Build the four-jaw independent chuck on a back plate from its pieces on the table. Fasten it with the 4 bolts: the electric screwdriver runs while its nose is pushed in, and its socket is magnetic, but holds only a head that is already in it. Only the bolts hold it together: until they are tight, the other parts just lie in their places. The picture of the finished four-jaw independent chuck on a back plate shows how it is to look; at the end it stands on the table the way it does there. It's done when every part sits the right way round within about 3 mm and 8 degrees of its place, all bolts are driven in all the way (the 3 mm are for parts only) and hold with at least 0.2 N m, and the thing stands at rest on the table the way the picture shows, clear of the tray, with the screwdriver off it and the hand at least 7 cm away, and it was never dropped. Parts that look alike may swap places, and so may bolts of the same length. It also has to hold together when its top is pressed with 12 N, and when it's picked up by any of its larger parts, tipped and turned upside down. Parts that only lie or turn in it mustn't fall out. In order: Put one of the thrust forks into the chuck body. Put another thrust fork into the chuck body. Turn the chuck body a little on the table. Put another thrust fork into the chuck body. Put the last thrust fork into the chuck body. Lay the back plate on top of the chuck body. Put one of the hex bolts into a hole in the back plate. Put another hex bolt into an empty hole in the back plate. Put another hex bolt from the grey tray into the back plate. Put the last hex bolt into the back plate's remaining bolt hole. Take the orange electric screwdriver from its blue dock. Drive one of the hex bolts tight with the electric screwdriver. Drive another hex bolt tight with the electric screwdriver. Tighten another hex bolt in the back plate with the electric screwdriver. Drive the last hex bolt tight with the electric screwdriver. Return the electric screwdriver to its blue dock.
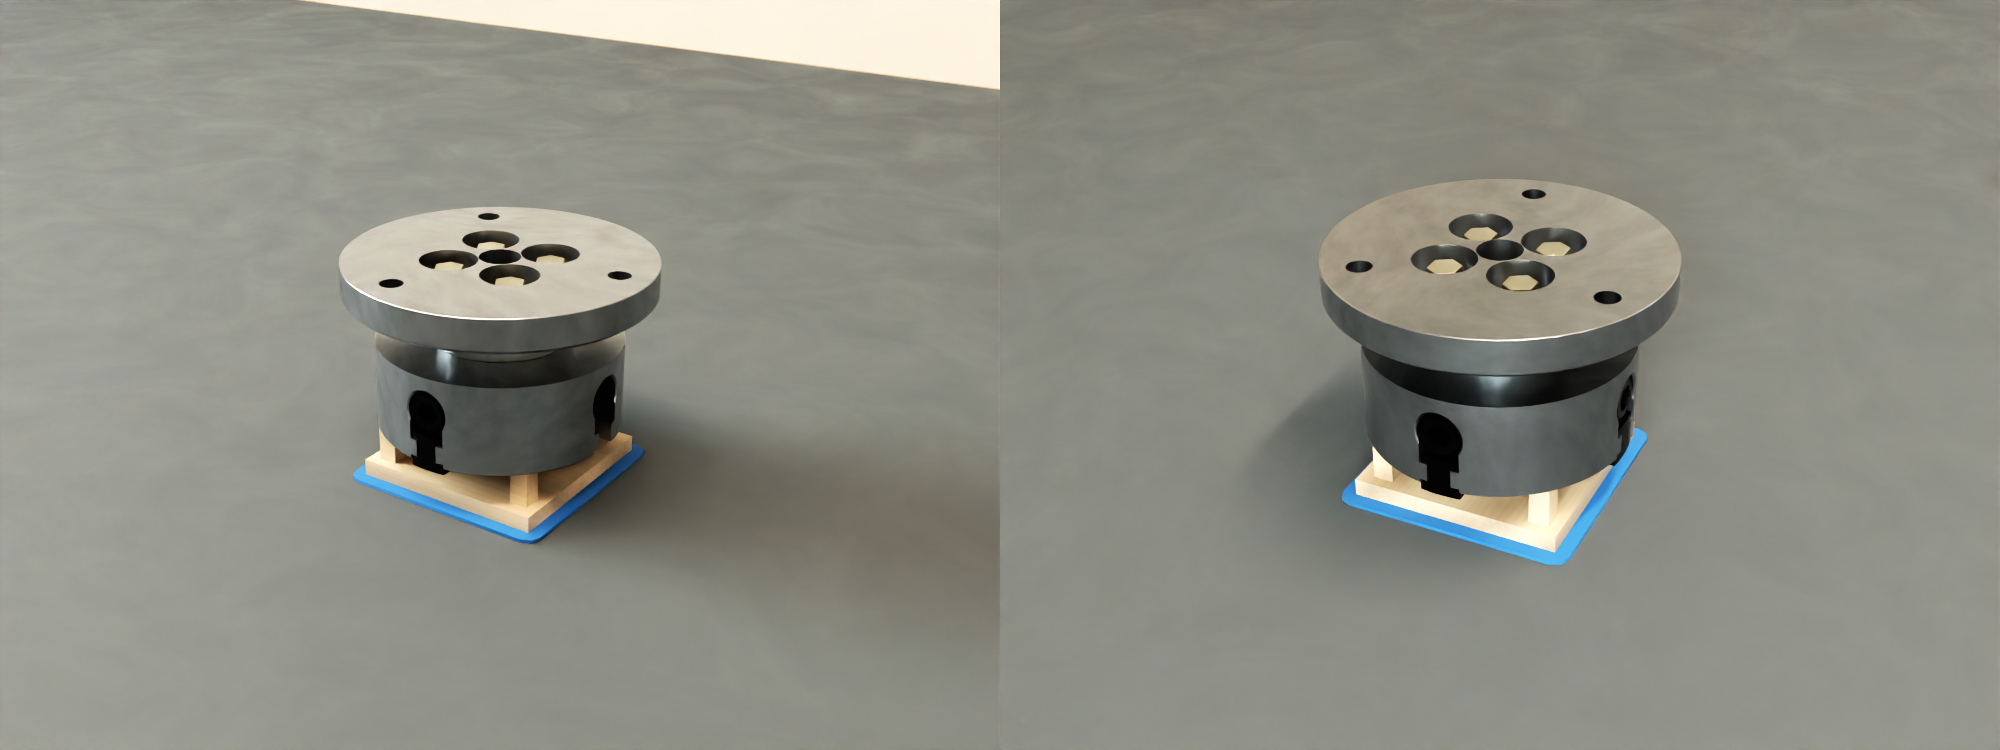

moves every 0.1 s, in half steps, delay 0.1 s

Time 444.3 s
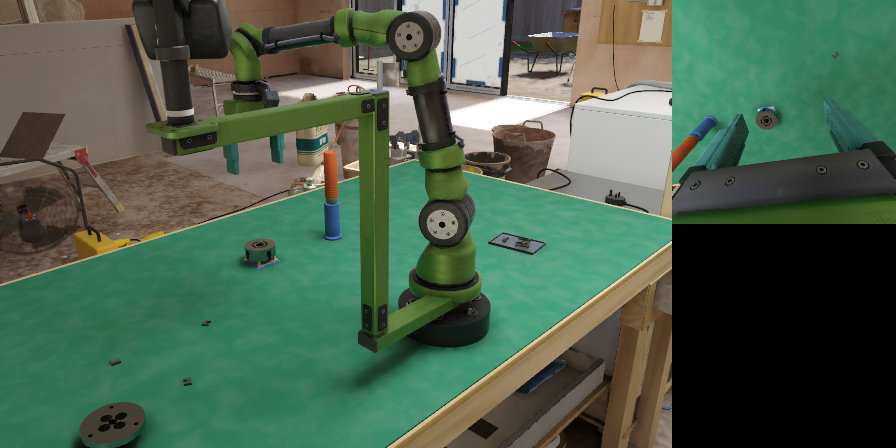C521 R460580531500600500426500433094e532518502

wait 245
R500500500500498500500
R498506498500488500500
R494512494500474500496
R491518493500458500500
R489524493500444500493
R487526493500438500500
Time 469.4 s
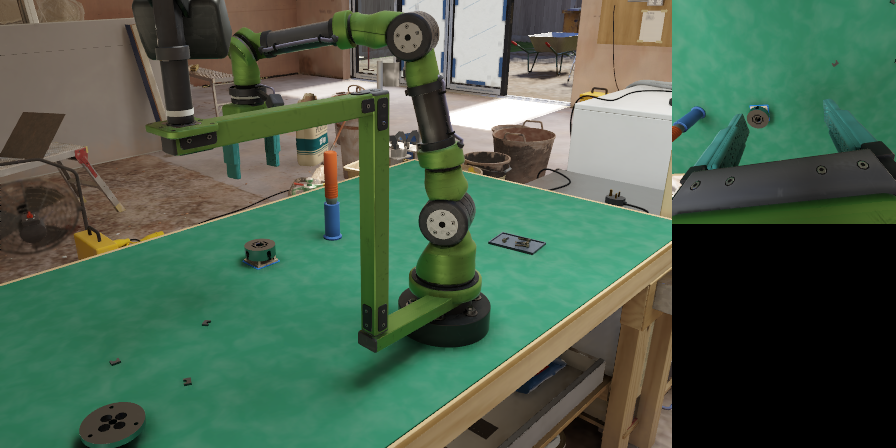C521 R459582530500600500440500420090e531519503

R487526491500438500497
R487526491500440500500
R485526491500440500500
R485526491500438500500
R485528493500438500495
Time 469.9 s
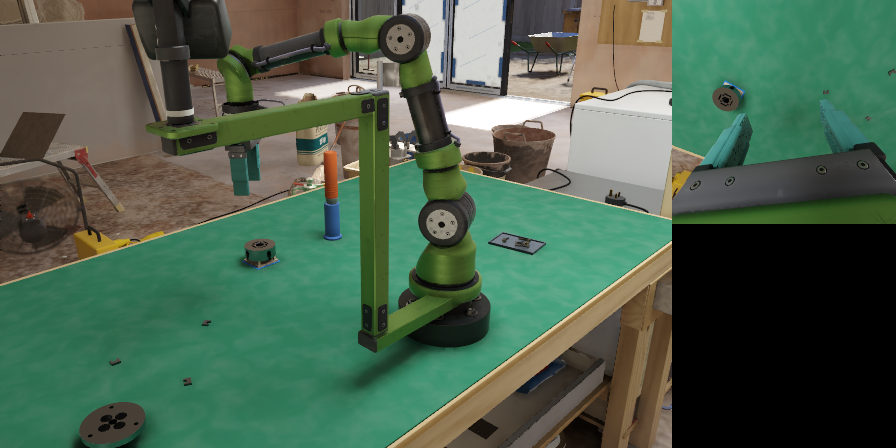C521 R455590528500600500495500400084e528519504

R483528491500440500500
R483526489500440500497
R481526487500438502500
R479528488500438500497
R479528488500438500500
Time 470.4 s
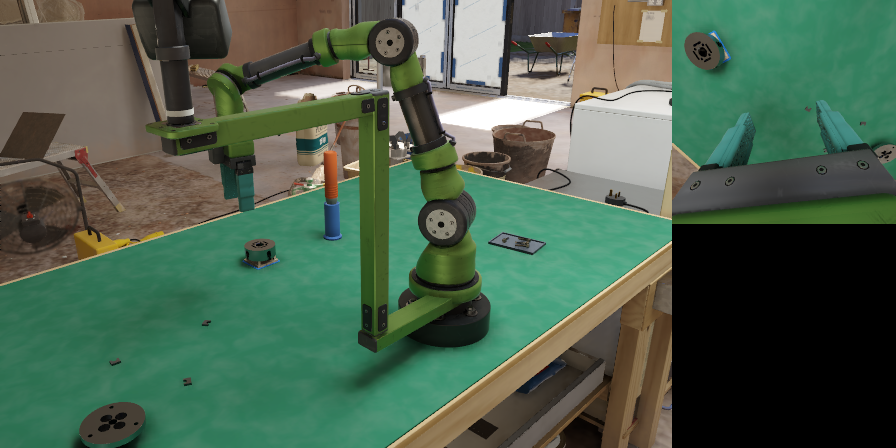C521 R450597525500600500552500415076e523521506

R479526488500440500500
R481524487500440500500
R481524487500438502495
R481524483500438500500
R482526481500440500497
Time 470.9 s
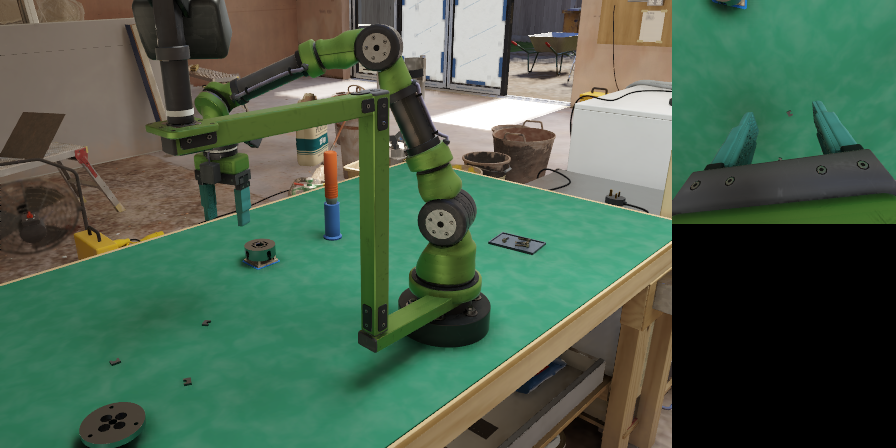C521 R445604522500600500591500459068e518523509

R482526481500440500500
R485528483500438500497
R484528481500438500500
R482528479500440500500
R480528477500440502500
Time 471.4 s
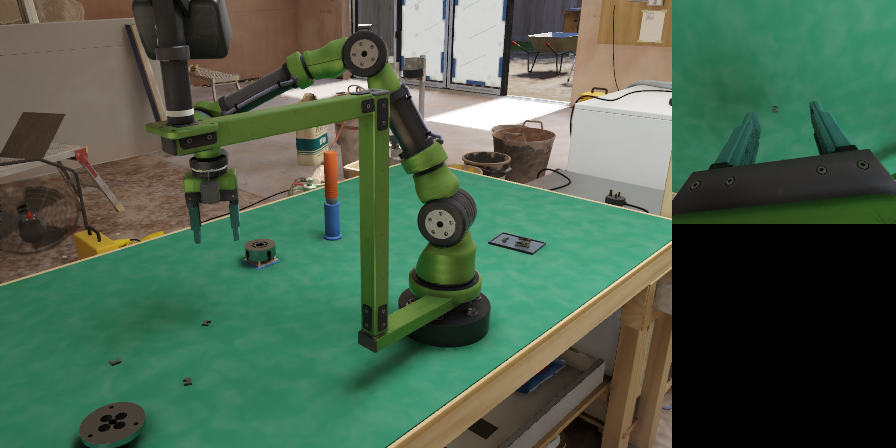C521 R440612517501600500598499517062e512527511

R480528475498438502500
R482528475500438500500
R482526475500440500503
R484528471500440500500
R486532471500438500500
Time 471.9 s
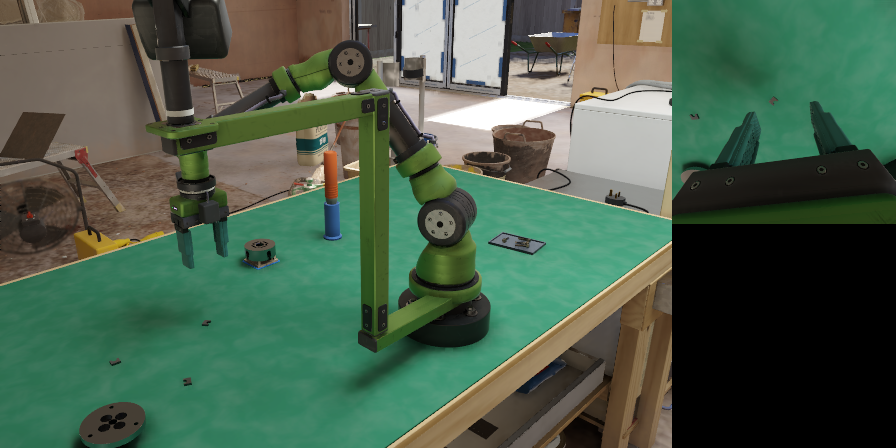C521 R435620510500600500572500570062e506531514

R486538471500438500500
R486546473500442500495
R490550481500456500500
R495550488498472502500
R498538494498486502505
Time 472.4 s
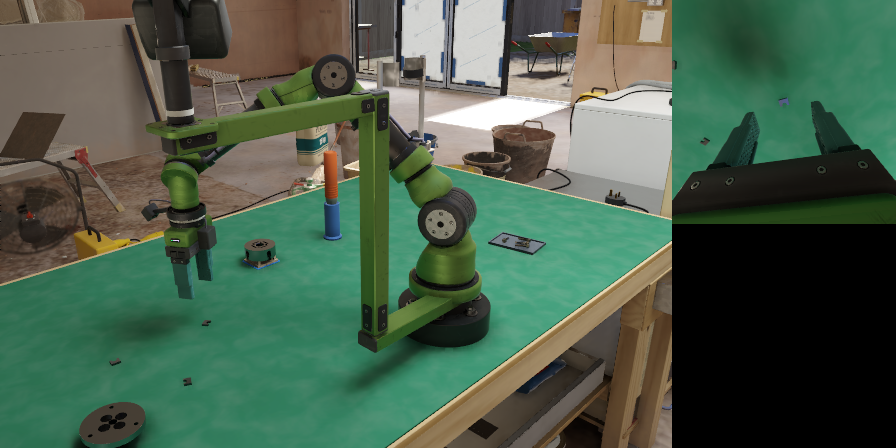C521 R431631503501600500525499597065e498537516

R498524498500496500500
R500512500
hold
hold
hold
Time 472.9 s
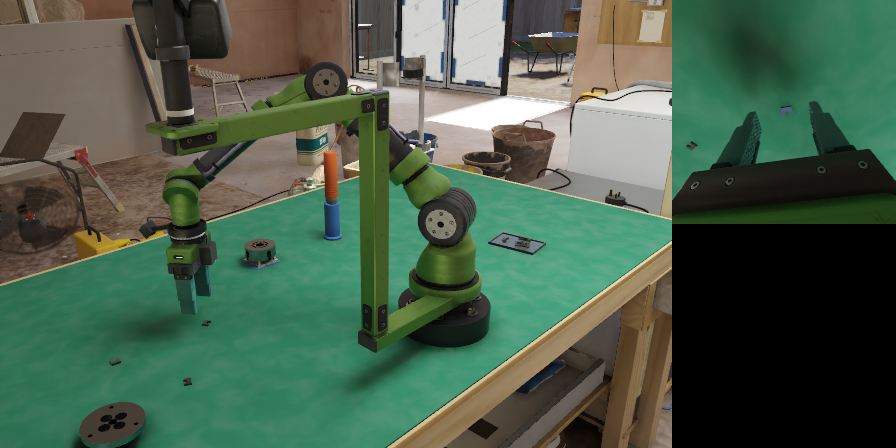C521 R431638502500600500519500598060e496540517

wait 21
R500500500500500500485
R500508500
R500520502500498500467
R500528502
R498534502
R498532502
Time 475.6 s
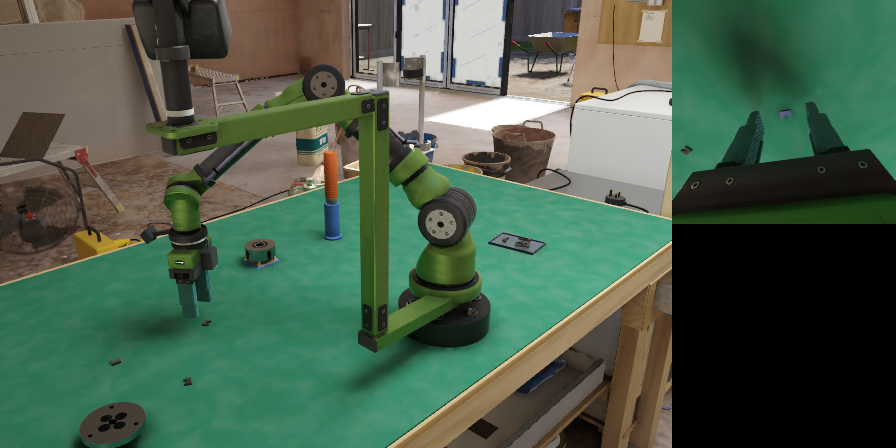C521 R431641502500600500519500598046e494541517

R498524500
R500520498
R500516498
R500510500
hold
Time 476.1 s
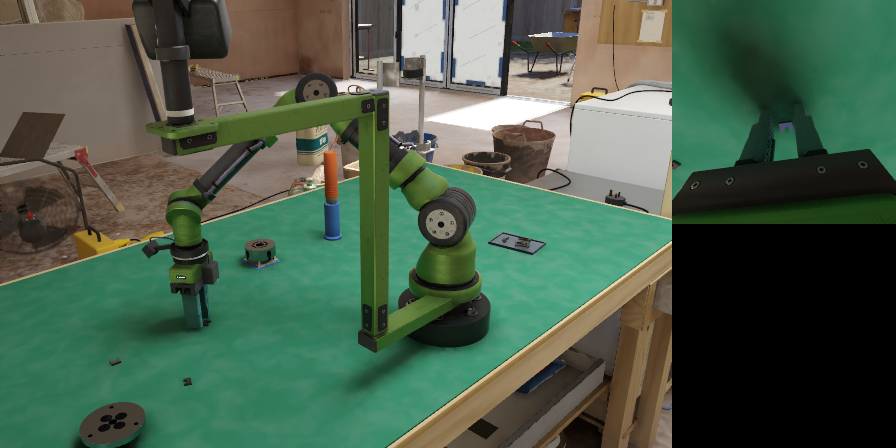C521 R430648502500600500519500598027e491545518

hold
R500500500500500500473
hold
hold
hold
hold
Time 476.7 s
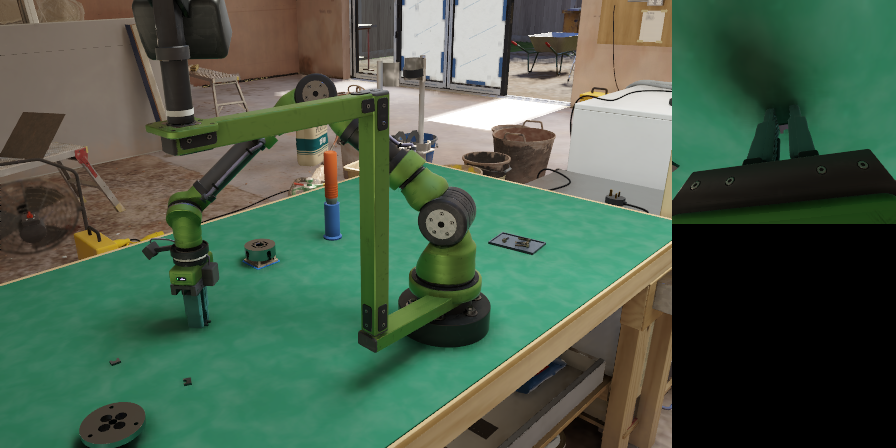C521 R430648502500600500519500598015e491545518

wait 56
R500492500
R502478500
R511462511502508506500e529468492
R524448528503518512500
R541444543505530518500
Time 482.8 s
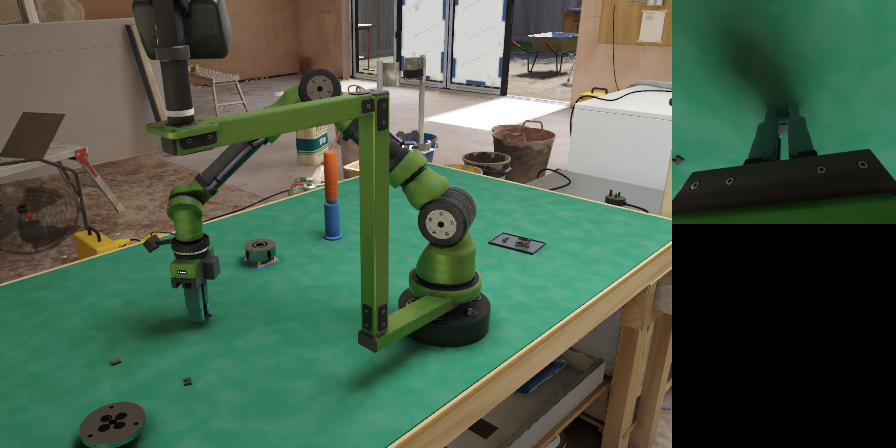C521 R431644503498600501521500598015e494541517

R554448554510544523500
R561454559512550527500
R565458557516552527500
R564460551520552527500
R562464543522552524500
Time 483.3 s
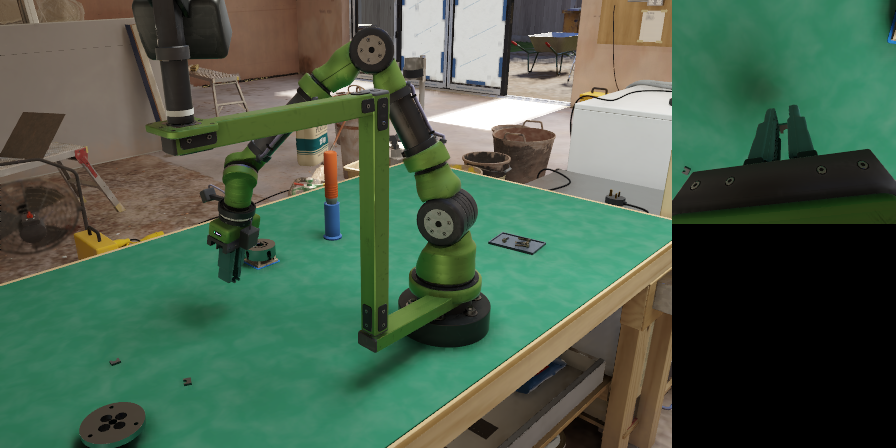C521 R446630518478596516558500581015e518524510

R555468538526554520500
R549470532527556518500
R542472529529554516500
R534476525531554514500
R526480522533554511500
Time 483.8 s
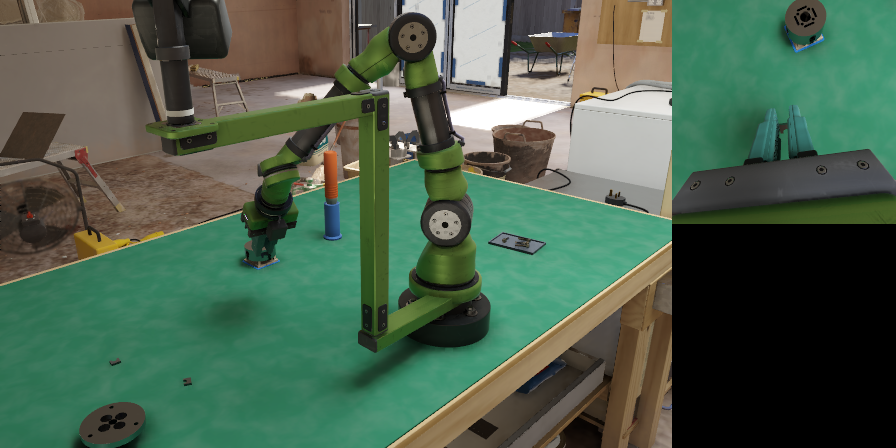C521 R461621528476583550590500543015e530519499

R520482521535554507500
R514488519534554503500
R508494519534554499500
R500496522534554497500
R492498525534554493500
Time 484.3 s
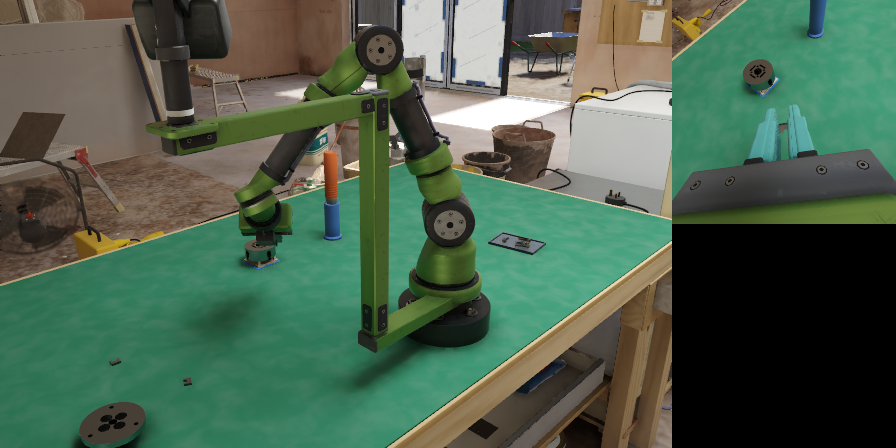C521 R466617534506561579600499492015e514524497

R484502529533554489500
R478506532531552488500
R475510538529552484500
R474516546527552480500
R473528538521542484500
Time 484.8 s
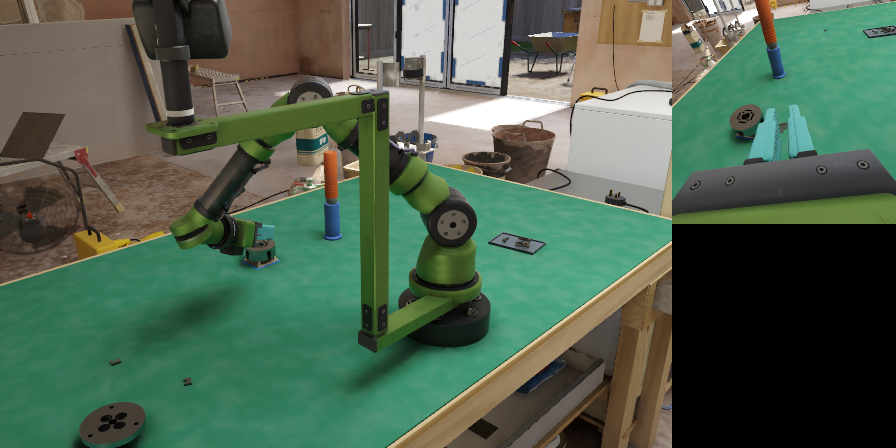C521 R461618542554532578582499443015e487546494

R478540524513526489500
R487538513508514493500
R496528506
R500516502
hold
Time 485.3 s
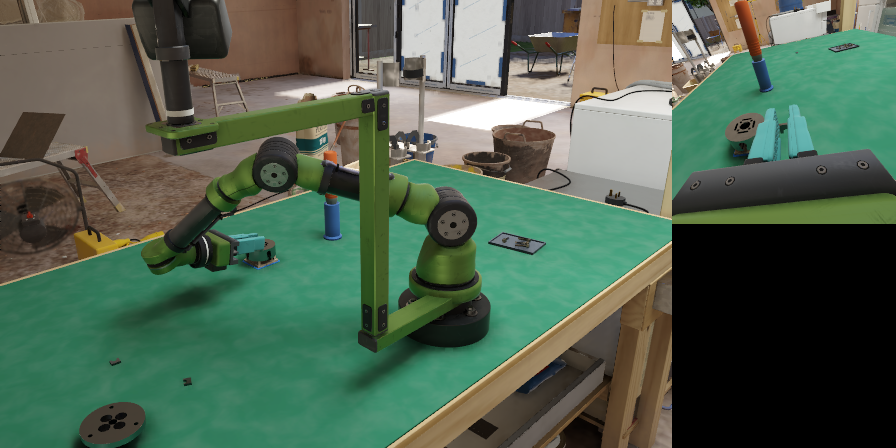C521 R457626548574517566567500425015e474569495

hold
hold
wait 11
R500500506
R499500518498500502500
R499500536496500504500
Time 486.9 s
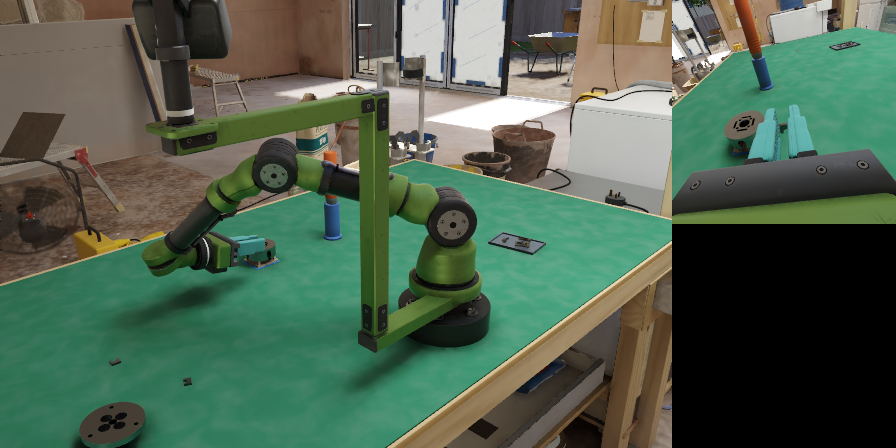C521 R457627549573518566567500426015e474569495

R500498556493500509500
R500498572491500511500
R496500579491500511500
R496502575491498511500
R497508564493498509500
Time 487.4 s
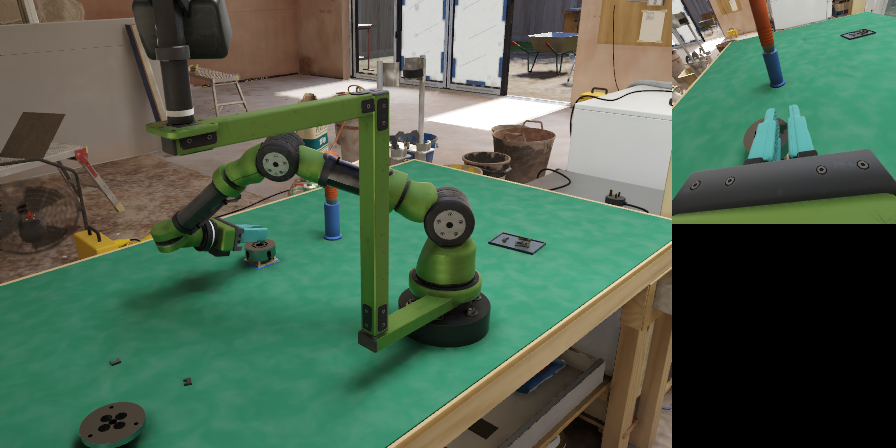C521 R456627565572527564566500425015e475567506

R496514550494500506500
R498520528496500504500
R501518510
R500510502
hold
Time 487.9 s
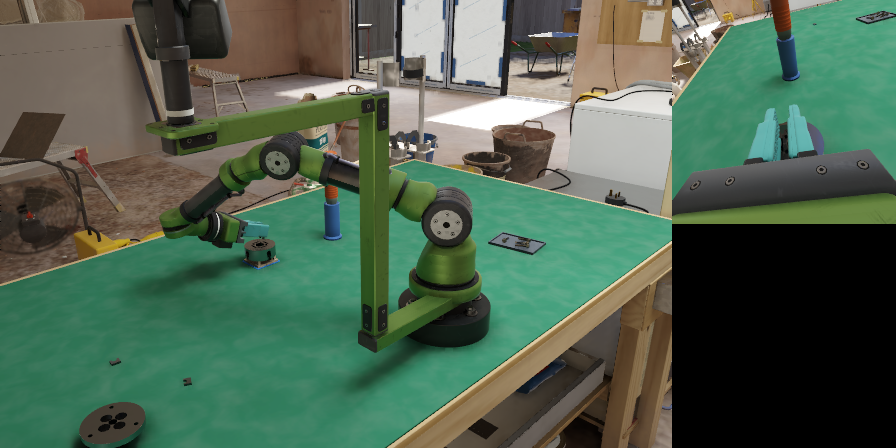C521 R456631576570534563567500426015e476569514

hold
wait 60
R502502498504500504500
R506504496511500511500
R510504495517500515500
R508506495517500515500
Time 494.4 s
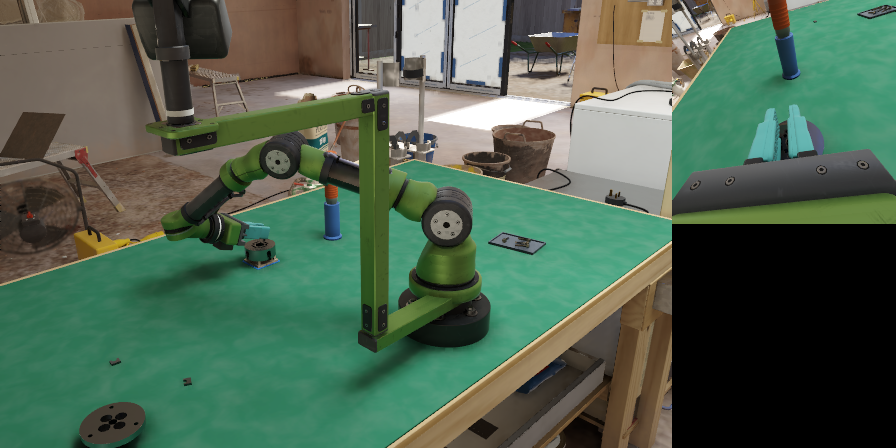C521 R456631576569534564567506426015e476568513

R504506496513500513500
R502504496
R500504498
hold
R500504500500500500500
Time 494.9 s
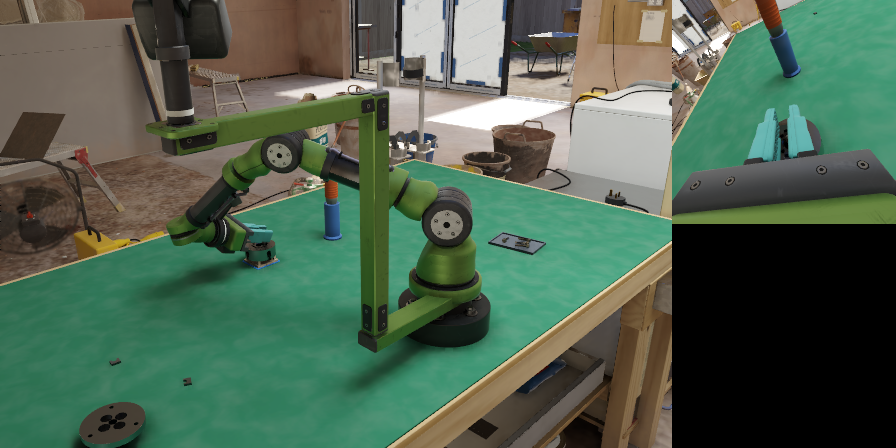C521 R457632575566534568566519427015e477566512

hold
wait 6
R502504500
R504502500
R504502500502502496500
R504502502506504494500
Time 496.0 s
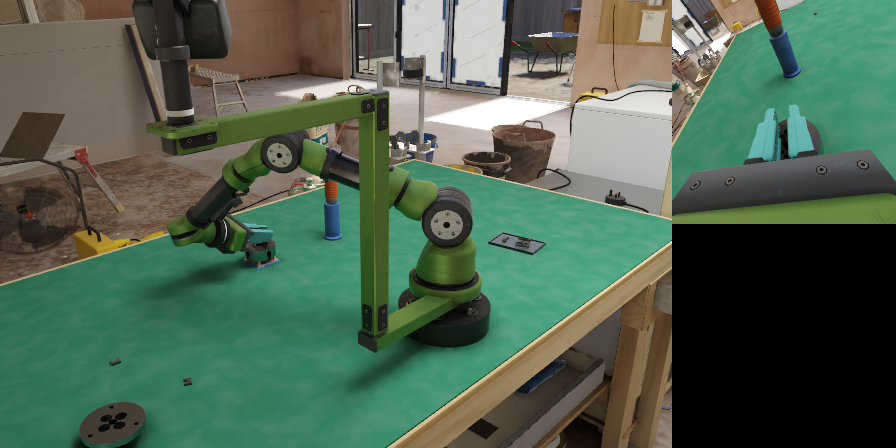C521 R458633575566533568566519427015e477566512

R502502500509504489500
R502502498509502487500
R502500498505502488500
R504500498499502486500
R502502500491502483500
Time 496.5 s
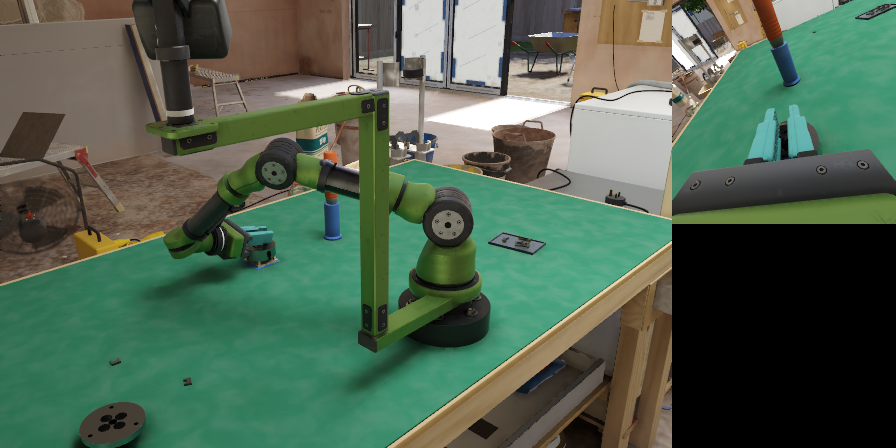C521 R458633575570522568566517426015e474572510

R500502500486502479500
R500504500492502477500
R500504500500502478500
R498502500507502481500
R498502498509500485500
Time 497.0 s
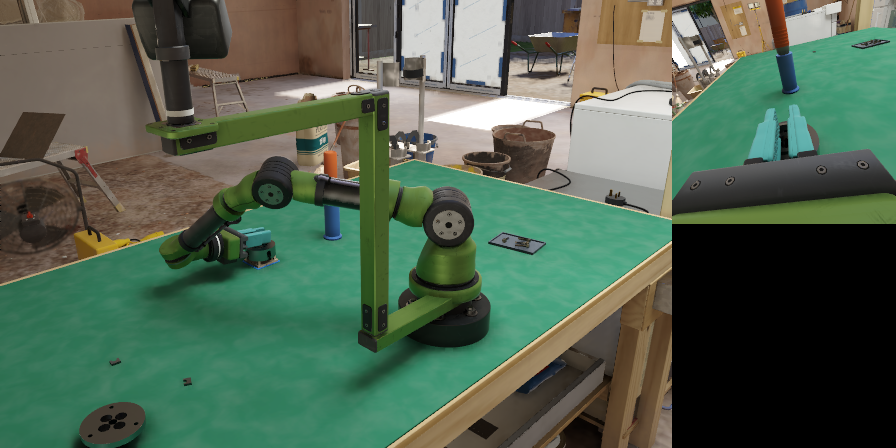C521 R457633575574511566566501425015e472581509

R496502498505500490500
R496502498504500496500
hold
hold
R498502498
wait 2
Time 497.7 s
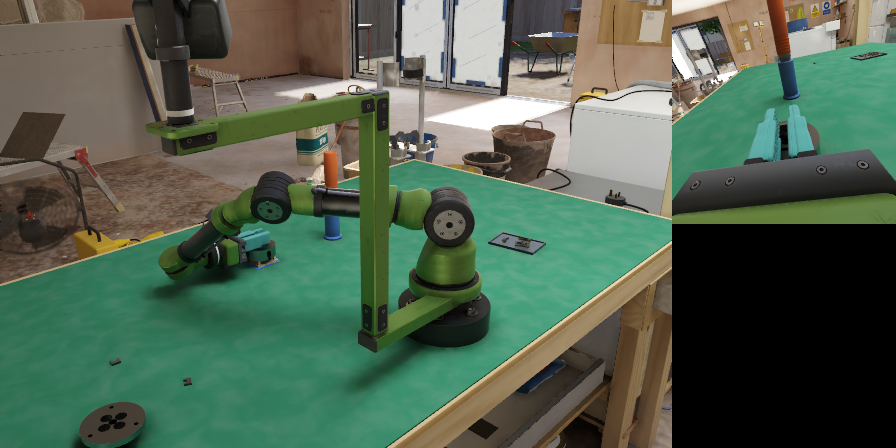C521 R457633575575503566566500425015e470587507

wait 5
R500500498
R500498498
R498498500500500500521
R498498500
hold
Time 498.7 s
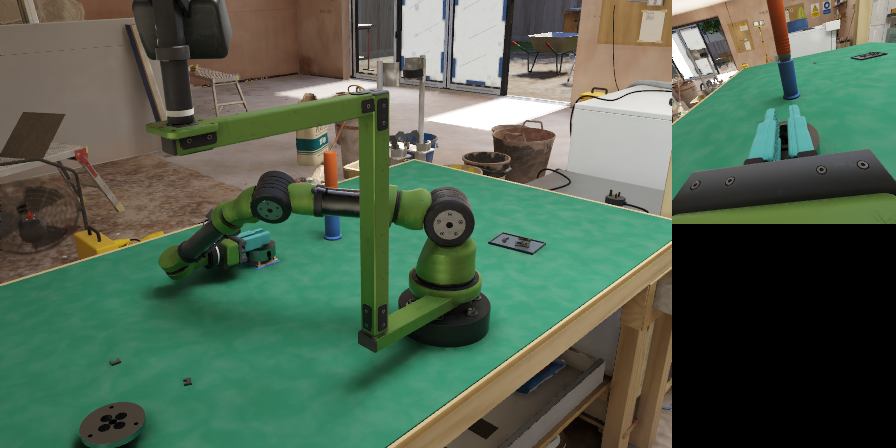C521 R457633575575503567567501425015e470587507

hold
hold
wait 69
R500498500
R500490498498500500500
R500480496498502502505
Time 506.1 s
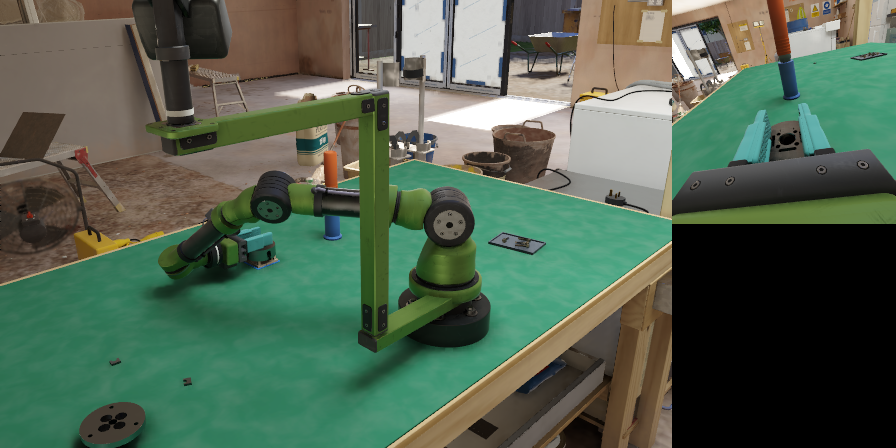C521 R456633575575503566567500425036e470587507

R493470483489508513500
R485466467478514526504e511442509
R480476455473520536500
R476490450469524543506
R473498442470526547500
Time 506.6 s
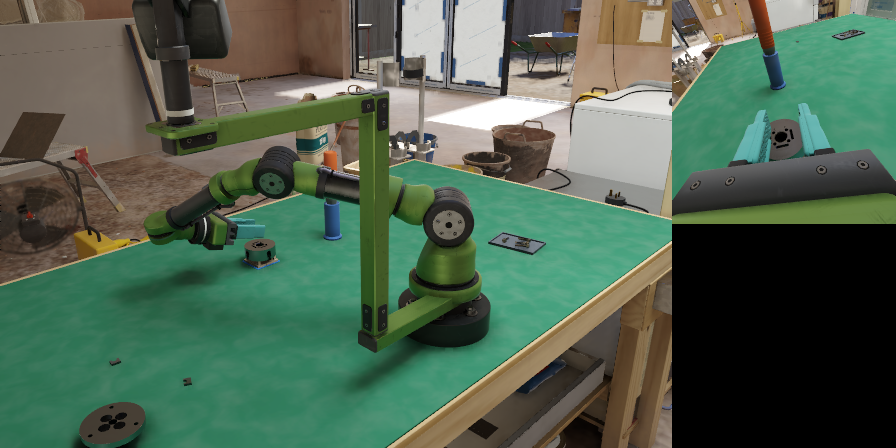C521 R453626566578531554557500418036e473576508

R473500438474528548505
R471504434476530548500
R467508432478530548507
R464508429484532547500
R462502423486534549503
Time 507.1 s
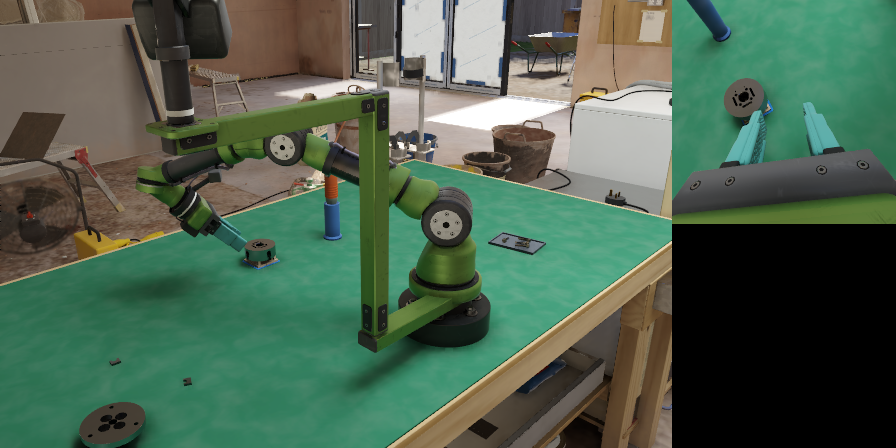C521 R444627548563574522532500405047e478563513

R457500415490536549500
R453498409494540547503
R451500406495540542500
R449502408499540538503
R449502410502540532500
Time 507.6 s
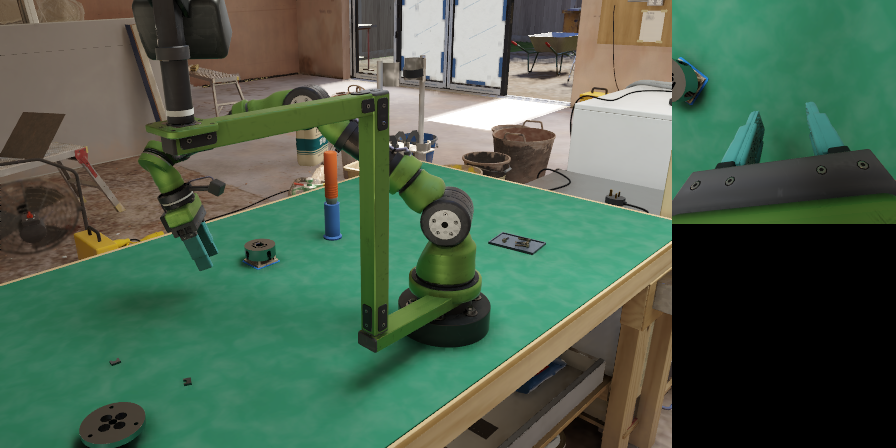C521 R432627524529596499497500400056e487548513

R451500412504540528503
R453498409504538524500
R451498408505538518500
R451500408505538514500
R453500411505538512500
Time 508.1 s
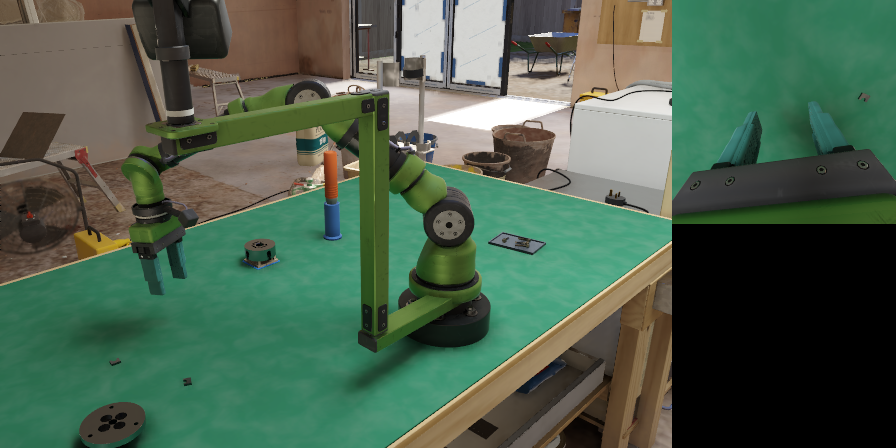C521 R418627498506600498460500408059e488544502

R453500413505538508500
R453502413502536506504
R460506419500534504500
R466516426500530502500e471554464
R474532446500522500497
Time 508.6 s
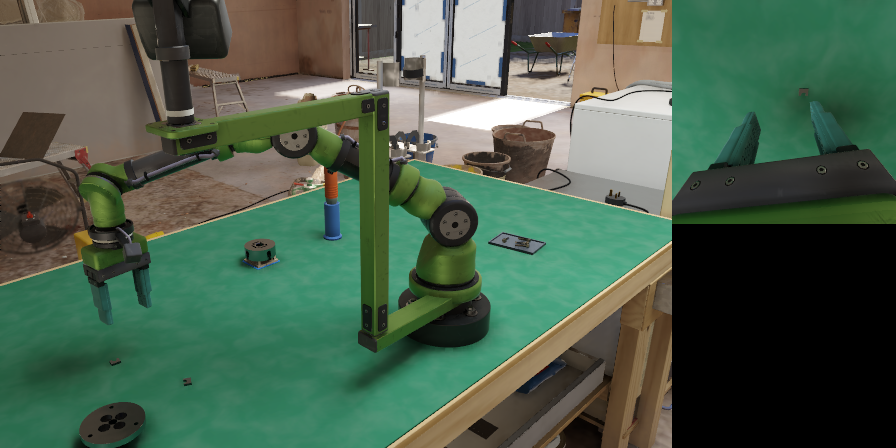C521 R406628475500600500431500427063e482553488

R481544467500512500500e479546490
R489540485
R496526494500502502507
R498512498
hold
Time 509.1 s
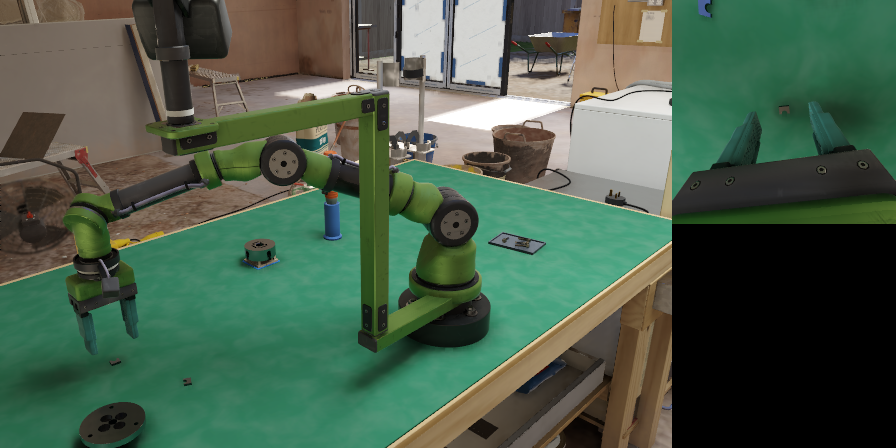C521 R402637468500600500425500433060e477564485

hold
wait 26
R502506498500502500485
R502518498500504500500
R502528498500508500467
R502534498500512500500
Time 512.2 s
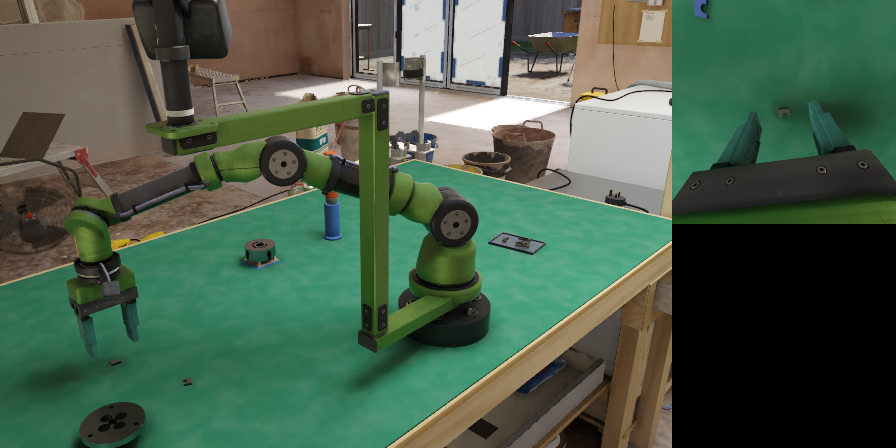C521 R402639468500600500424500434060e476564485

R502534498500510500500
R500528500500506500500
R498522502e495512508
R498518502
R498512502
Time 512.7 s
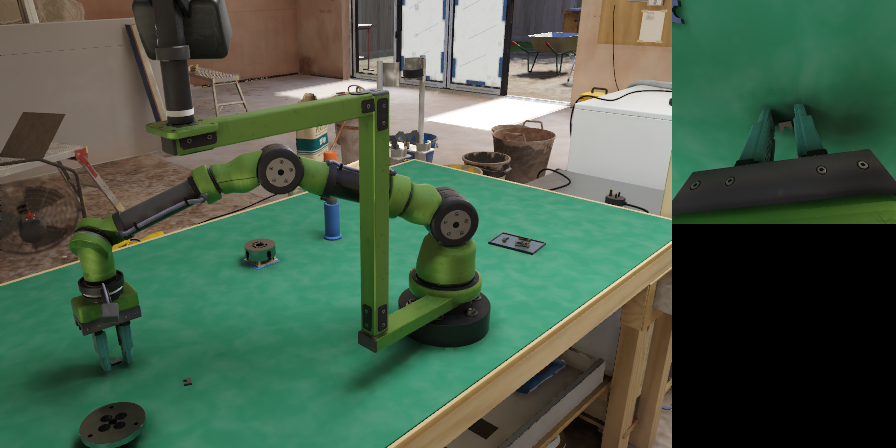C521 R403647468500600500420500440027e475568485

hold
R500502500
R500502500500500500473
hold
hold
hold
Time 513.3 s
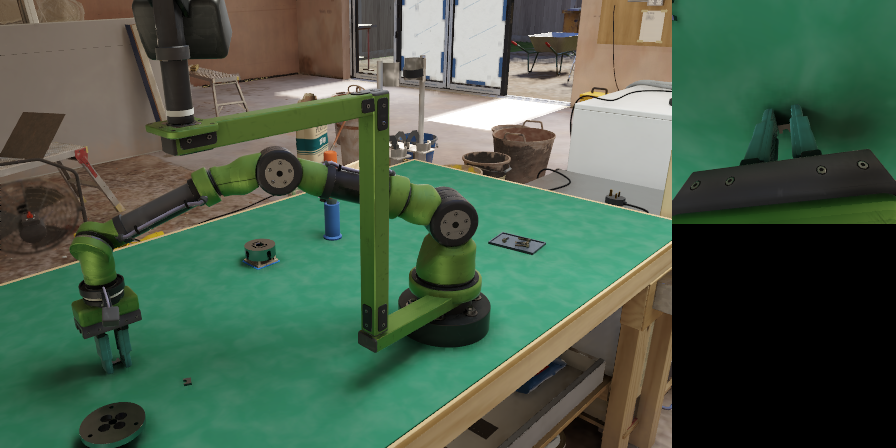C521 R402648468500600500420500440015e475568485

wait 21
R500500500
R500490502
R503478508500498500500
R514464525500490500500
R526460546500480500500
R535468567498470498500
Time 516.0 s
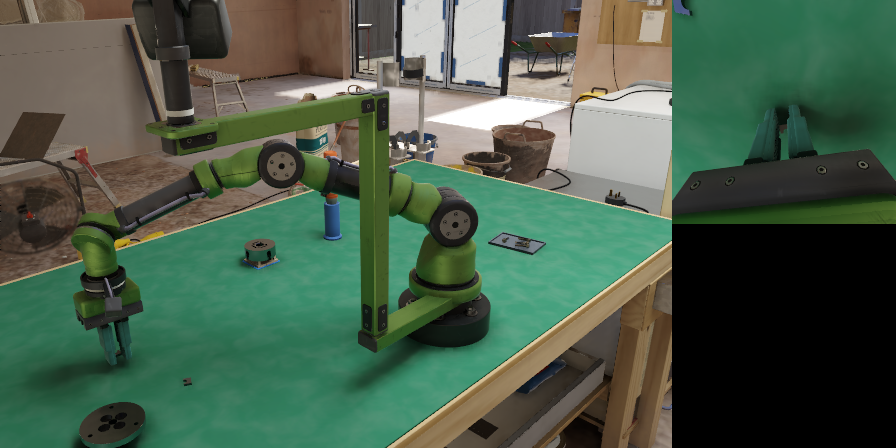C521 R404644470500600500422500437015e476564487

R545480583498462496500
R547484587498460496500
R545486587498460494500
R545488585497462492500
R547492583495462488500
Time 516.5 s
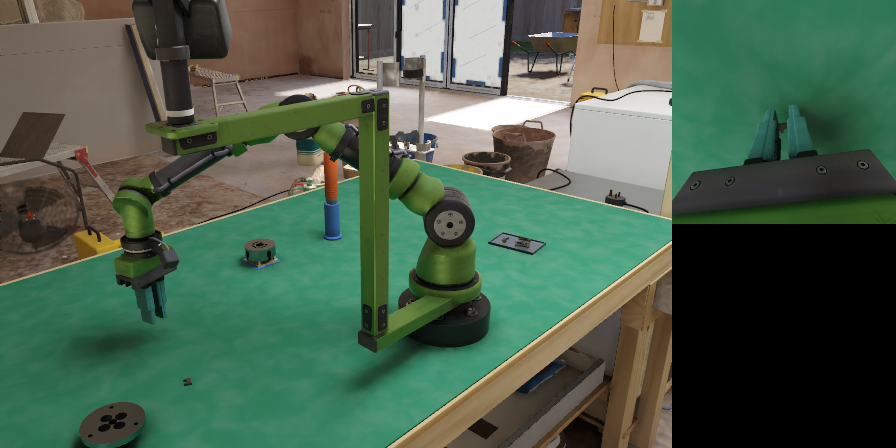C521 R415638492502600498448500415015e484549502

R545490587495460484500
R541488593495458482500
R541486593496458480500
R543486593498458476500
R544484595500458470500
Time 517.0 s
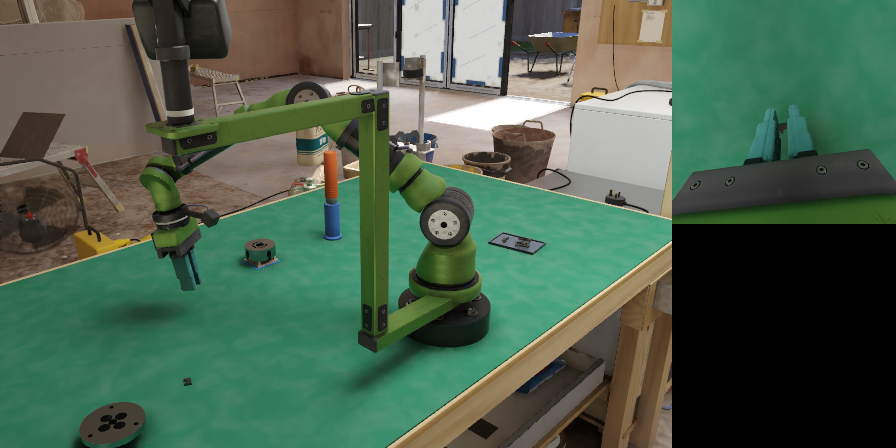C521 R427635517518598497484500401015e488547515

R542484595501458464500
R539484593505458461500
R535486590507458459500
R533486584511458457500
R530484580517460455500
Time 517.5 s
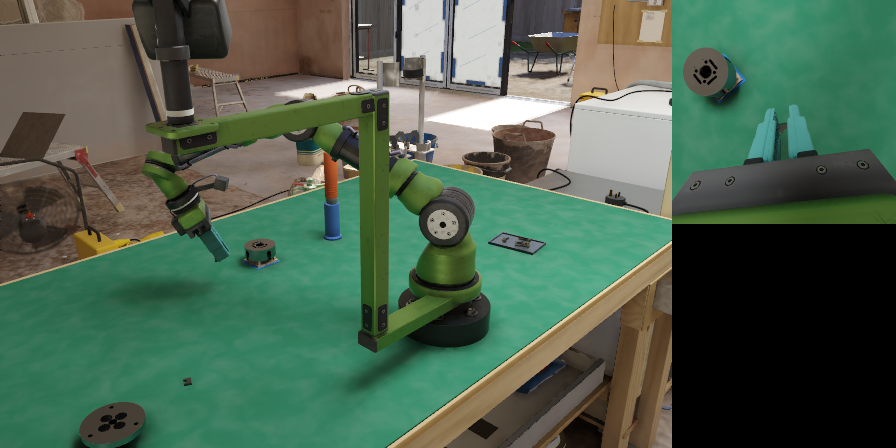C521 R439630543548587512524500403015e483556519

R528486572521462454500
R527488566523464456500
R525490564527466456500
R523494558529470458500
R516508545526476468500
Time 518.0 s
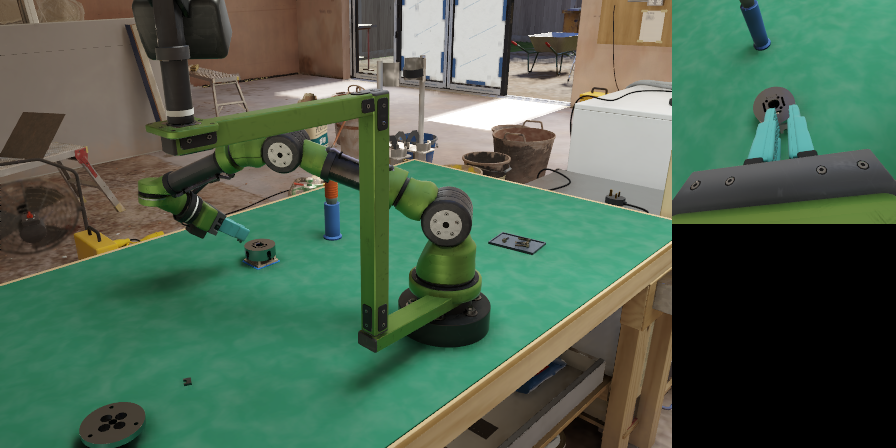C521 R447626563569555546556500417015e476567513

R510522531518482479500
R505524518509490487500
R500518506504496496500
R498510500
hold
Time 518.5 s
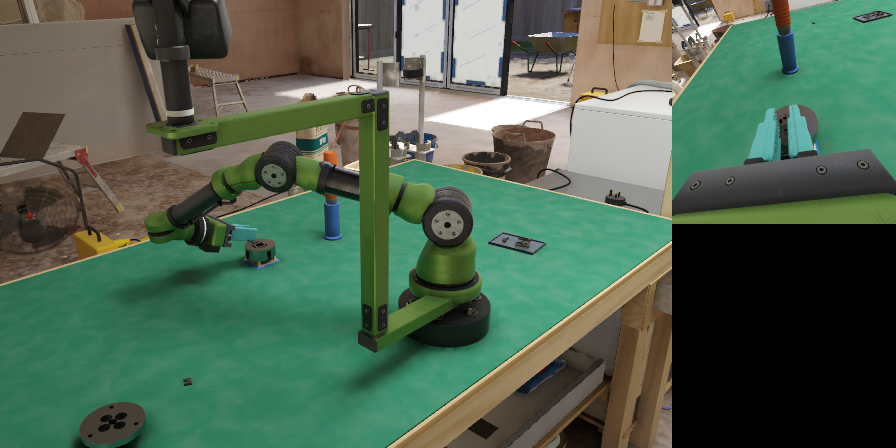C521 R449631571570534563567500426015e473574511

hold
hold
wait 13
R502500500
R506502496509500507500
R508506493517502515500
